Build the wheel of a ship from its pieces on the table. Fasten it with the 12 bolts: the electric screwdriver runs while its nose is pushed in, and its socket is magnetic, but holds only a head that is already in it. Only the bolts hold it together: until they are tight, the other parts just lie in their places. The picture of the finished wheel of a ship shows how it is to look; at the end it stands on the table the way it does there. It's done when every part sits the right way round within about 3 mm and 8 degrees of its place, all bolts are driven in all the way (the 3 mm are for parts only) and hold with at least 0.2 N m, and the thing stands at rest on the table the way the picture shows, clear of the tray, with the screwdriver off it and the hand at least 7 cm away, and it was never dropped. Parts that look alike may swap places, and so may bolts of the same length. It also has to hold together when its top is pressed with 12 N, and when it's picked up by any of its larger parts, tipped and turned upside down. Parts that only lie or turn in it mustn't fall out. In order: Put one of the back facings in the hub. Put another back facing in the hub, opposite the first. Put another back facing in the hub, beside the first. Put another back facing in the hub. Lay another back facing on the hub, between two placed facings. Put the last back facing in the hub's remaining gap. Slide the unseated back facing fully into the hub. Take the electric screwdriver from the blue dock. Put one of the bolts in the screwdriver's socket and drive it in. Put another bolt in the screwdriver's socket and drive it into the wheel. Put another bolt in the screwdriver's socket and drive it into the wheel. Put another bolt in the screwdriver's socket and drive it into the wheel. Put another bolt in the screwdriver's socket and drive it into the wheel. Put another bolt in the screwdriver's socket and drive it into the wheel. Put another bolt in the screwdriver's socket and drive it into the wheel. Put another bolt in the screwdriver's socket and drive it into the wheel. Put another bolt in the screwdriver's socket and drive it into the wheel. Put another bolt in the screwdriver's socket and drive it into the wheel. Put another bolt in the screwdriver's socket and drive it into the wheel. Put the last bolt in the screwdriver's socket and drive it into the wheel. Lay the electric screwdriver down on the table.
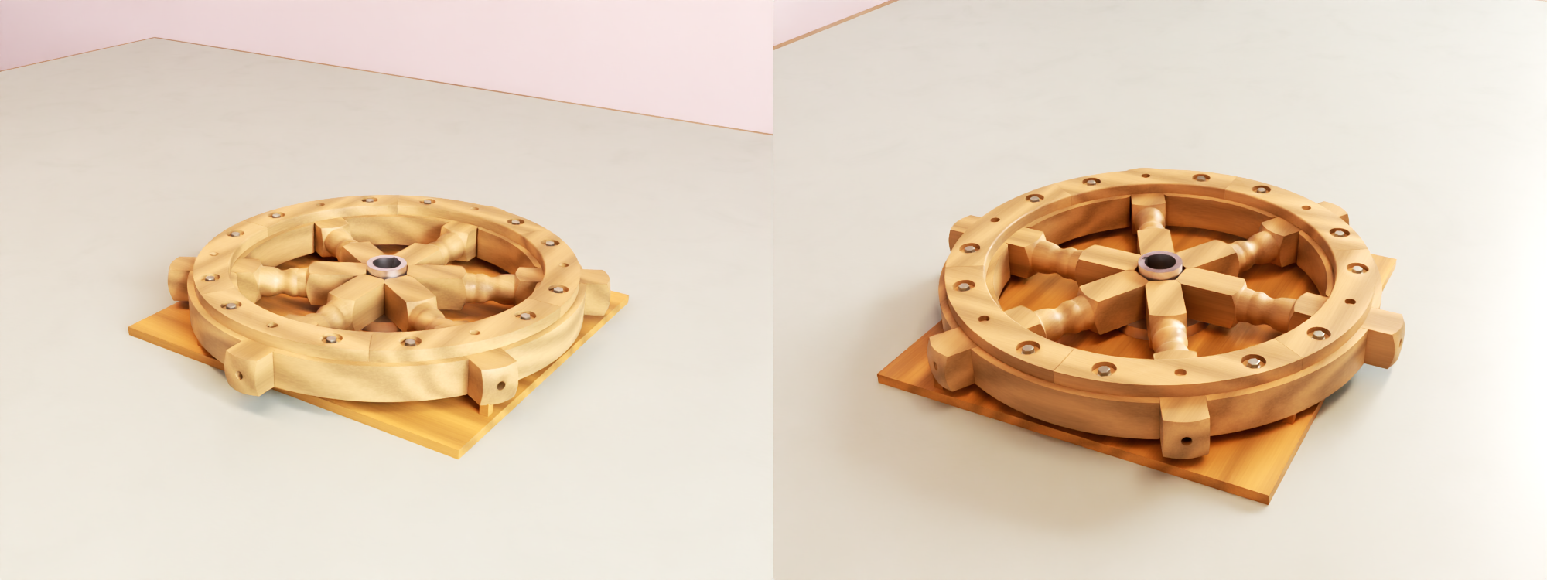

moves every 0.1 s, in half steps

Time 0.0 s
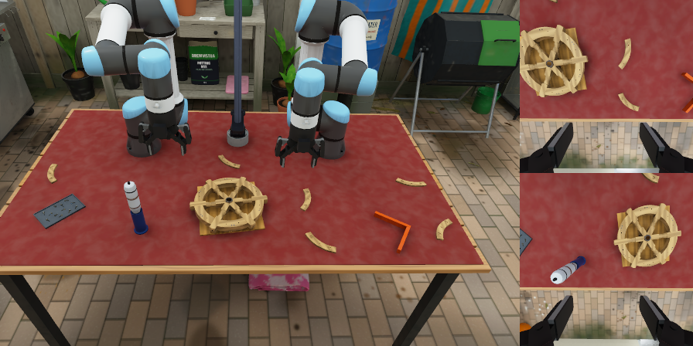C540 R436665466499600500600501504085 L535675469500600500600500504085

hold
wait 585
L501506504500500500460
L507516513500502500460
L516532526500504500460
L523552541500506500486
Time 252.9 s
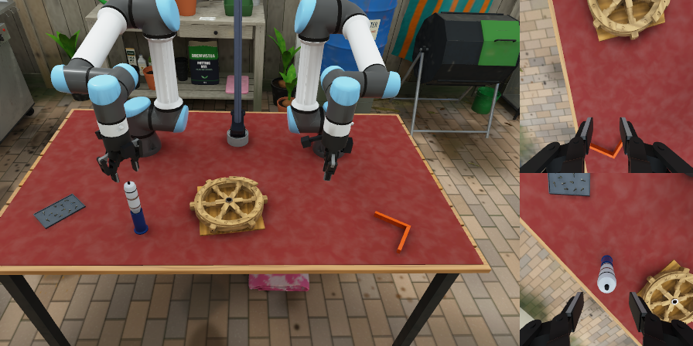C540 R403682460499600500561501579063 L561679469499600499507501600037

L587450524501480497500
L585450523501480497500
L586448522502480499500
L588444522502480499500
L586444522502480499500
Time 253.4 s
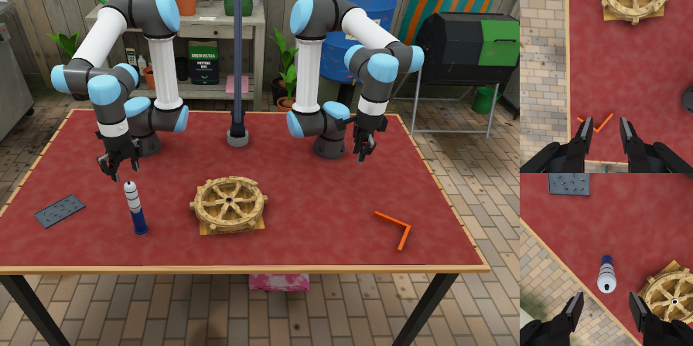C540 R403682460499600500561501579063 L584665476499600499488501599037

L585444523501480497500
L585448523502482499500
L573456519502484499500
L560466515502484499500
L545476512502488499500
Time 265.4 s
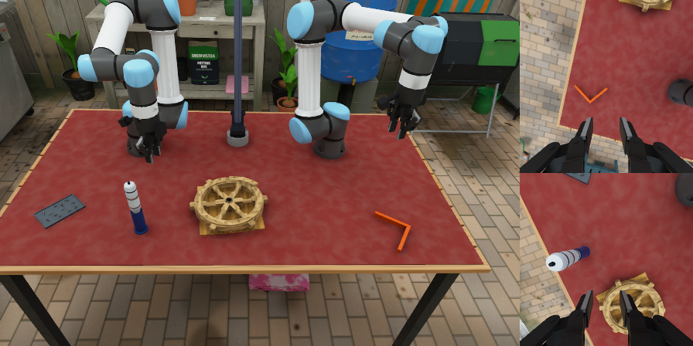C540 R421680482499600500527501596038 L609650483500600499468501595037

R564548573502460499500
R559554570500460500500
R553562566499462498500
R550568563499462498500
R550570563501462497500
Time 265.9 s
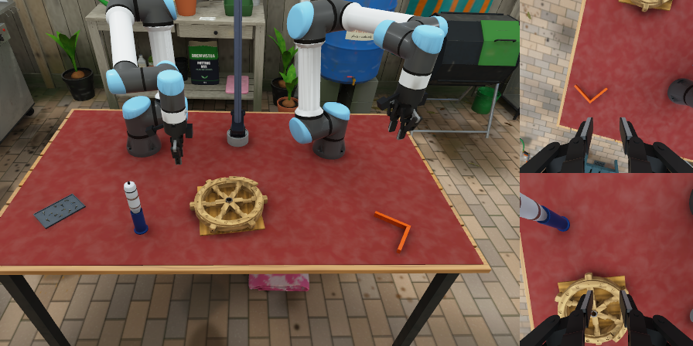C540 R437697501498600500490500600038 L609650483500600499468501595037

R550570563502462499500
R549574559500460500500
R546576558499460498500
R543578555499462498500
R540576545499462498500
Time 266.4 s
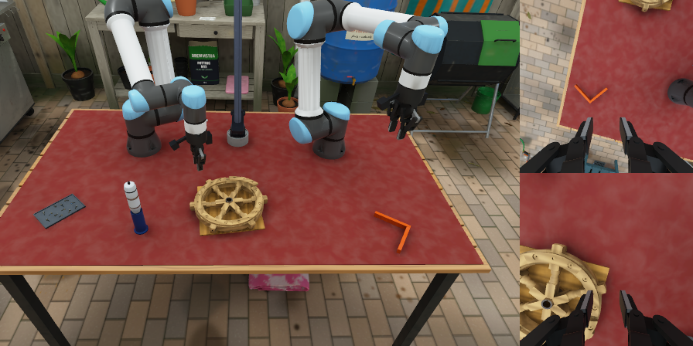C540 R449717516498600499455500589038 L609650483500600499468501595037

R531572534501464497500
R521564522501468497500
R511552513499474498500
R506540506499484498500
R503524503499492498500
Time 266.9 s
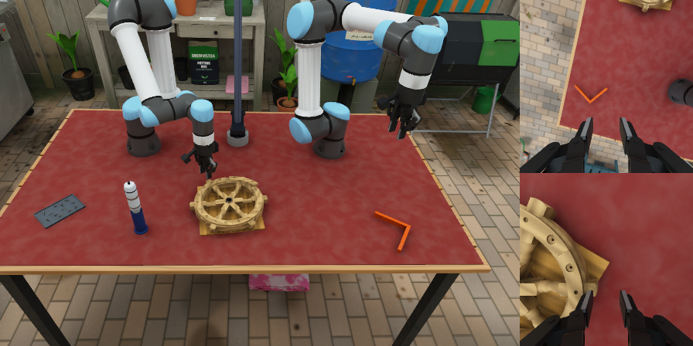C540 R454732521498600500435499576038 L609650483500600499468501595037

R500508500499498498500
hold
hold
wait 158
R500498500
R500486500
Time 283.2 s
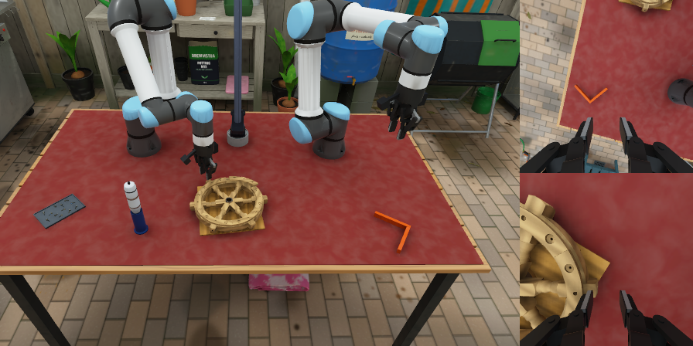C540 R454732521499600499434500576038 L609650483500600499468501595037

R500482500
R500500500
R501516502
R501514502
hold
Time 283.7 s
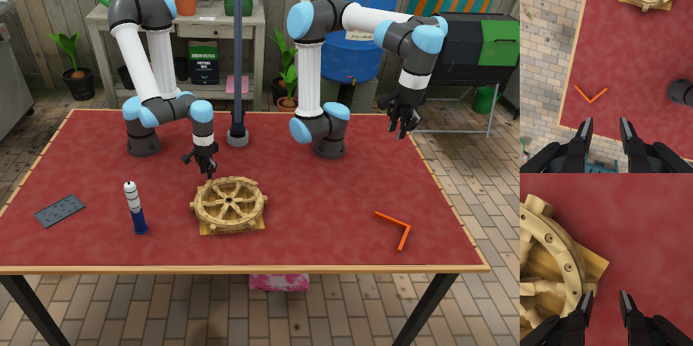C540 R454732521499600500434500576038 L609650483500600499468501595037

hold
hold
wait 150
R500496500
R499486498
R501486497
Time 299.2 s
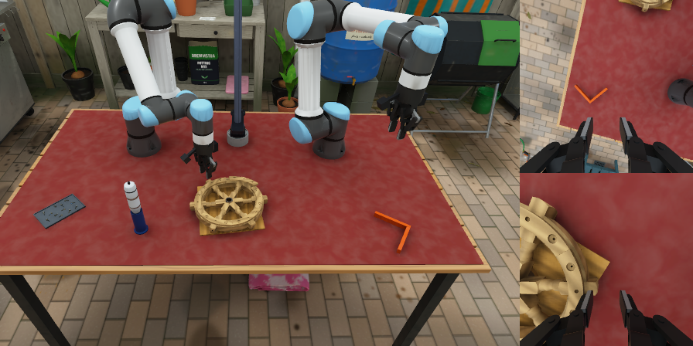C540 R454730521499600499434500576038 L609650483500600499468501595037

R500504500
R499518503
hold
hold
hold
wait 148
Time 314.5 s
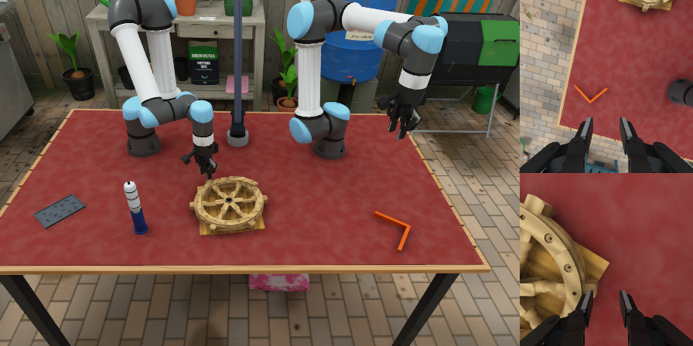C540 R454733521499600499434500576038 L609650483500600499468501595037

R502492499
R502480499
R501488497
R499508498
R498518501
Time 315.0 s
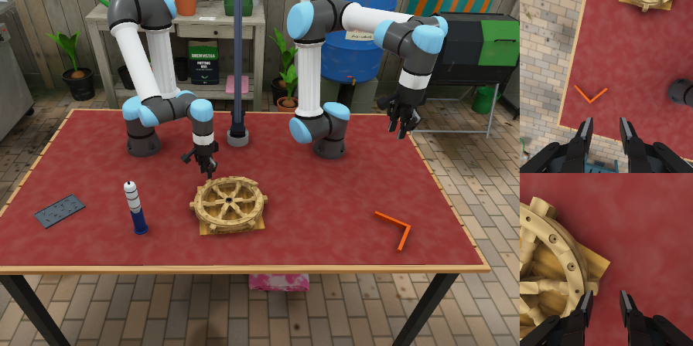C540 R454732521499600500434500576038 L609650483500600499468501595037

hold
hold
hold
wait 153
R500490500
R499476498500502500500
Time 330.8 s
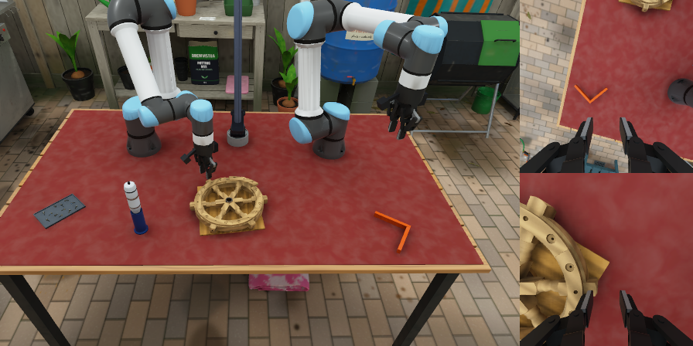C540 R454731521499600499435500576038 L609650483500600499468501595037

R504456499500508500500
R511440500500514500500
R527436505500526500500
R545442512500538500500
R559464517503544501500
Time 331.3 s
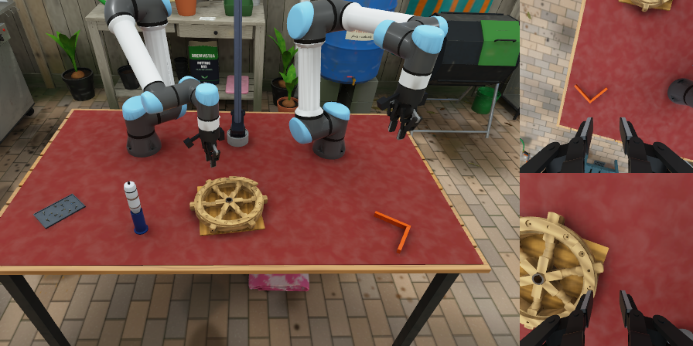C540 R459717523499600499451501587038 L609650483500600499468501595037

R569486516502548499500
R574508516502550499500
R574520518500550500500
R569534514500548500500
R562546512501548497500
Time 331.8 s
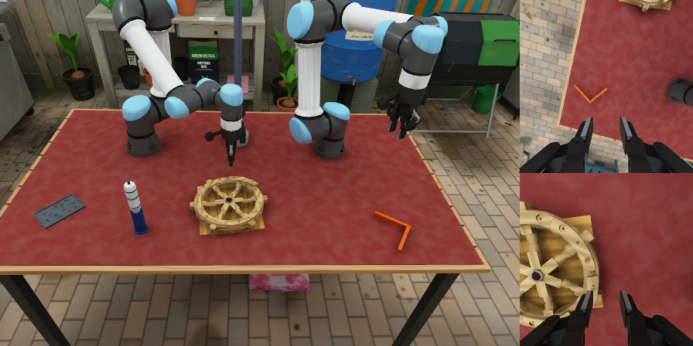C540 R478719527498600499495501600038 L609650483500600499468501595037

R546554509501546497500
R528554507499542498500
R516546503499532498500
R506536500499520498500
R502520499
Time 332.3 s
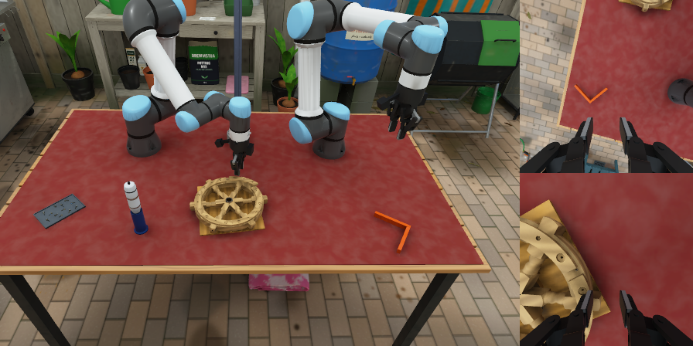C540 R486732528498600499529501596038 L609650483500600499468501595037

R500508500499502498500
hold
hold
hold
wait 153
R500490500
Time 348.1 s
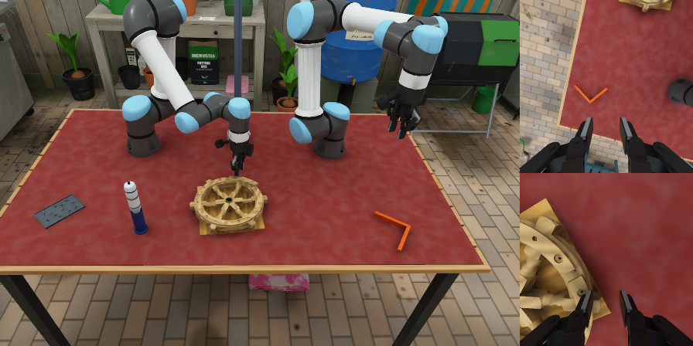C540 R486732528499600499529501596038 L609650483500600499468501595037

R500476500
R496456499500494500500
R489440500500486500500
R477436495500474500500
R458442489501462502500
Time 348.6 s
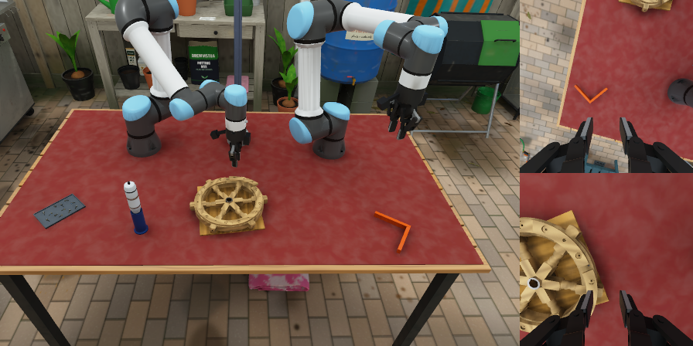C540 R482719528500600499514501599038 L609650483500600499468501595037

R441462485501456502500
R430482482501452502500
R426504484501450502500
R428518483500450500500
R433534484501450502500
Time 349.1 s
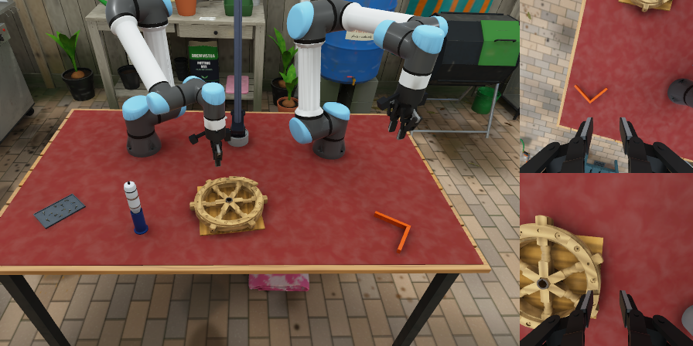C540 R463717523500600499469501595038 L609650483500600499468501595037

R438546486501450502500
R454550489499454503500
R472552493498460501500
R484546497498470501500
R491536499498480501500
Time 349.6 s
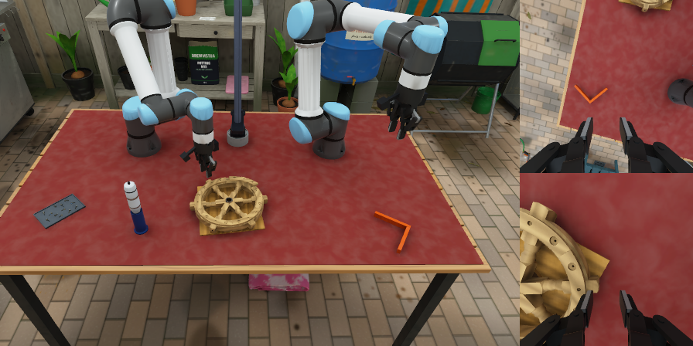C540 R454730521499600500437500577038 L609650483500600499468501595037

R497520499498490501500
hold
R500500500500500500500
R500500500
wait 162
R500494500
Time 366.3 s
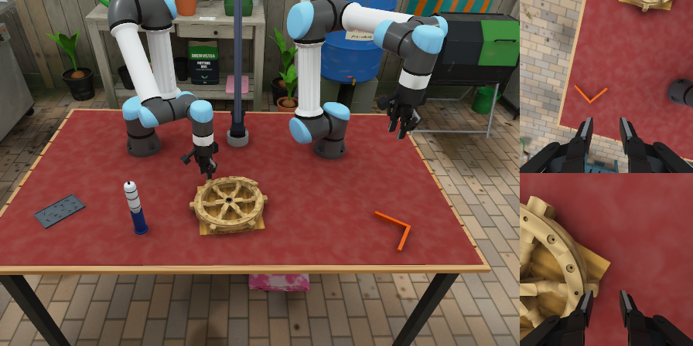C540 R454732521499600499435500576038 L609650483500600499468501595037

R500482500
R500488500
R499508503
R499518503
hold
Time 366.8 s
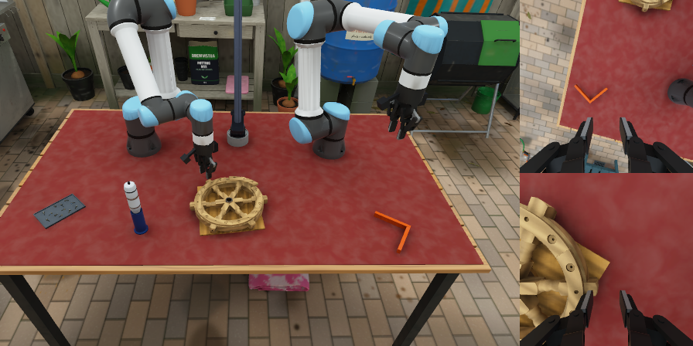C540 R454732521499600500435500576038 L609650483500600499468501595037

hold
R500500500
hold
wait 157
R500496500
R500484500
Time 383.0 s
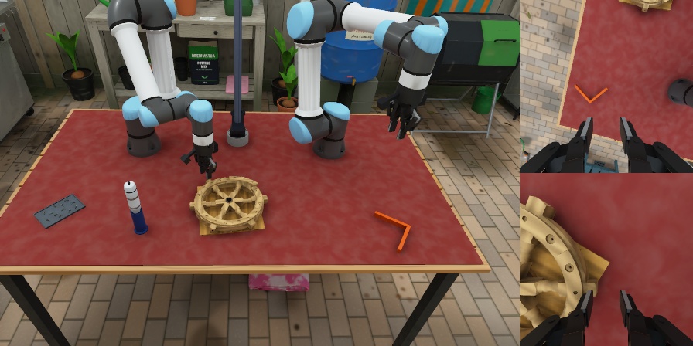C540 R454731521499600499435500576038 L609650483500600499468501595037

R502486499
R502506499
R500518500
R500512500
hold
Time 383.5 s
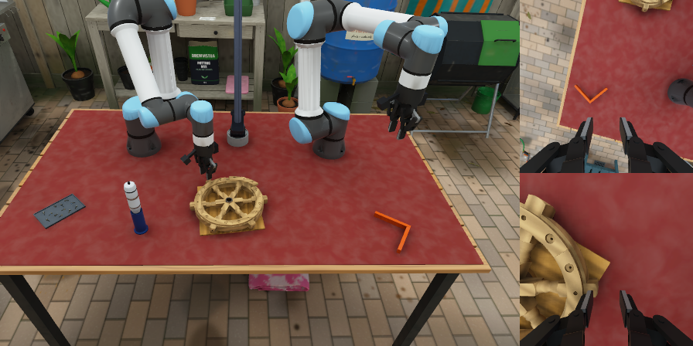C540 R454732521499600500435500576038 L609650483500600499468501595037

hold
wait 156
R500496500
R500486500
R499484498
R499500498
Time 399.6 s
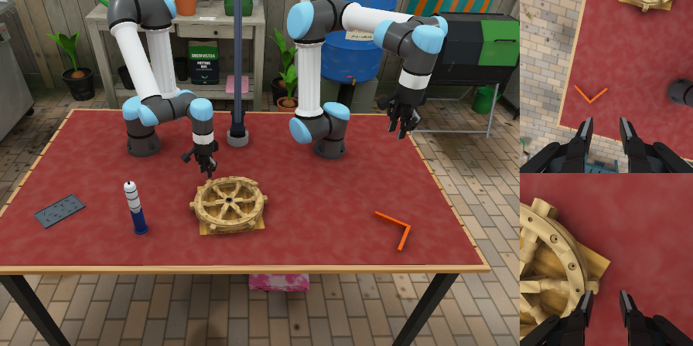C540 R454730521499600499435500576038 L609650483500600499468501595037

R500516500
hold
R500504500
hold
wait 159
R500498500
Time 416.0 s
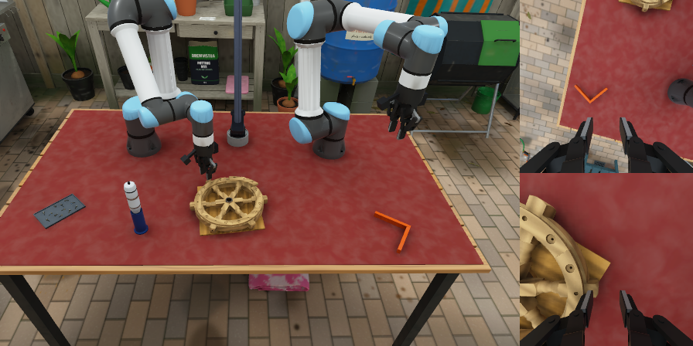C540 R454732521499600499435500576038 L609650483500600499468501595037

R500490500
R500482500
R500494500
R500514500
R500516500
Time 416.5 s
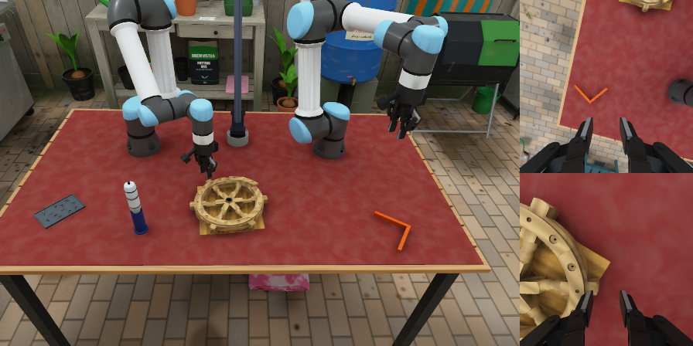C540 R454732521499600499435500576038 L609650483500600499468501595037

hold
hold
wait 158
R500498500
R500486500
R500484500
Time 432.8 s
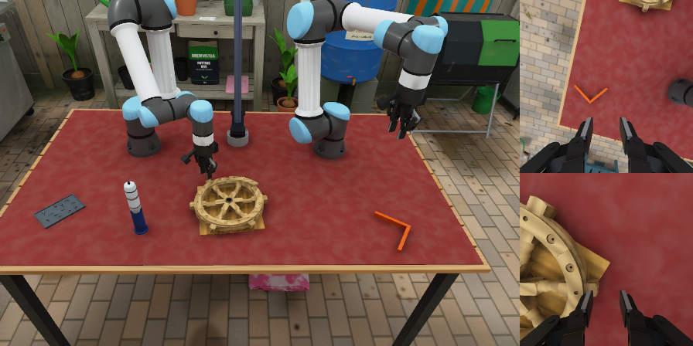C540 R454731521499600499435500576038 L609650483500600499468501595037

R500500500
R499516503
R499514503
R500504500
hold
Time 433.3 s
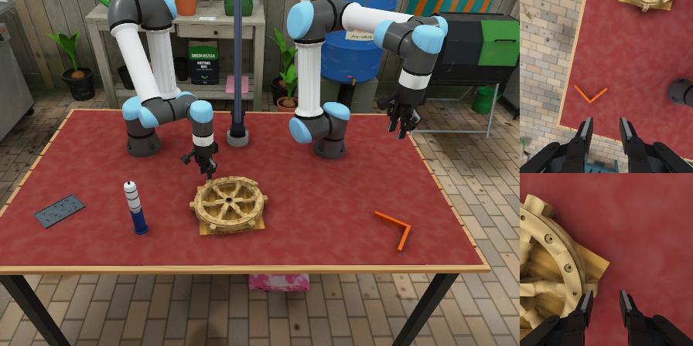C540 R454732521499600499435500576038 L609650483500600499468501595037

hold
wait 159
R500496500
R500486500
R500486500
R501504502
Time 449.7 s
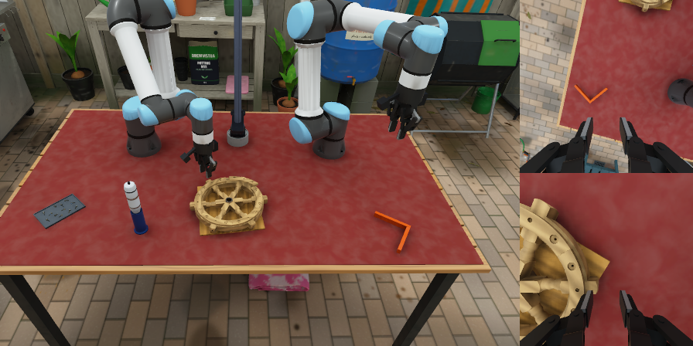C540 R454730521499600499435500576038 L609650483500600499468501595037

R501518502
hold
hold
hold
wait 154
R500496500
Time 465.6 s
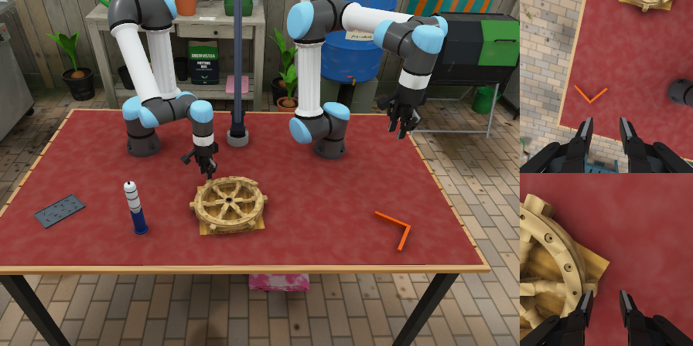C540 R454733521499600499435500576038 L609650483500600499468501595037

R499484498
R502466499500502500500
R507446502500510500500
R516436503500520500500
R534438507501532502500
